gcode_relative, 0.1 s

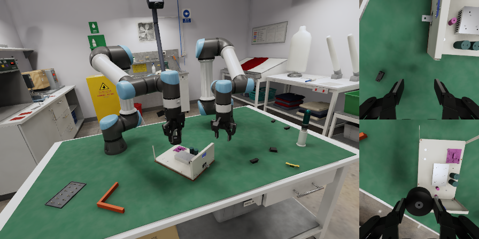R 459 -89 980, 0 -1 -100, -57 82 -1, 54. L 438 180 903, 0 0 -100, -81 -59 0, 61. Camera 1167 -251 1360, -89 24 -38, 29 95 -8

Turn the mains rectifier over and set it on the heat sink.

T1 G91 G1 X-4.1 Y18.4 Z1.7 A-0.2 B0.0 C0.6 S45.0
T2 G91 G1 X7.0 Y8.7 Z-1.4 A0.2 B0.0 C4.1 S60.9
